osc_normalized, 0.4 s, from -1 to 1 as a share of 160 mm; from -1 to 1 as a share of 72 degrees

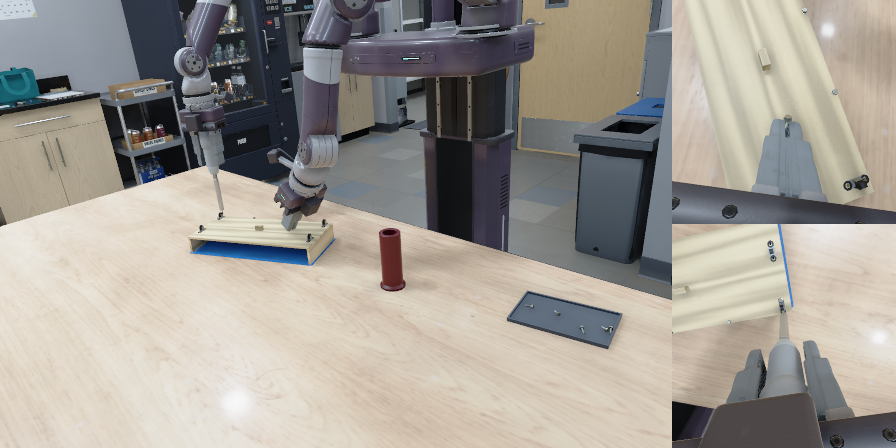R 477 -288 189, 0 1 -100, 43 -90 -1, 35. L 443 -52 69, 0 -59 -81, -100 1 0, 2. Base. Camera 1031 804 487, -59 -70 -39, -73 67 -10

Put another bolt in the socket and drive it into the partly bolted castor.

[0.007, 0.009, -0.026, 0.000, 0.000, 0.000, 1.00, 0.000, 0.000, 0.000, 0.000, 0.000, 0.000, 0.99, 0.000, 0.000, 0.000]
